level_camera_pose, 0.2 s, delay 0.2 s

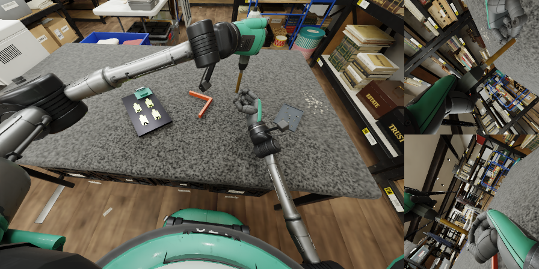R 115 342 406, -79 -25 56, 58 -3 81, 0, tips 18 40 107, 20 52 108, 7 45 63, -10 43 56, -22 42 51. L 121 177 466, 11 8 99, -98 -18 12, 0, tips 34 -64 103, 20 -39 66, 6 -37 67, -9 -33 64, -21 -31 61. Base. Camera 509, -1 83 55, 100 1 0
R529586351421475556558497581000t500500500i500500500m500500500r500500500l500500500 L530544366511508599402482512000t500500500i500500500m500500500r500500500l500500500 B500500500

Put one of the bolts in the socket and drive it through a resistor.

R529586352421475556558497581000t500506497i500496498m500500501 Lt499499499i501492491m499493492r499493488l500492486
